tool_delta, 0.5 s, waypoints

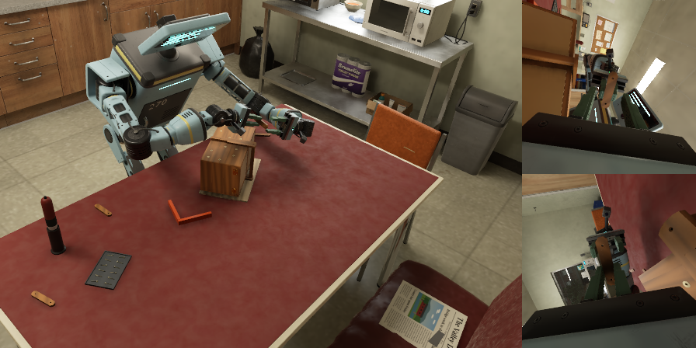R 63 921 1630, 78 34 53, -28 94 -20, 18. L 123 942 1643, -79 -31 -53, 26 -95 16, 46. Base. Camera 1174, 5 59 81, 100 -8 0

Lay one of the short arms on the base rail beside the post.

R476515454462499498482 L425468427569513464499
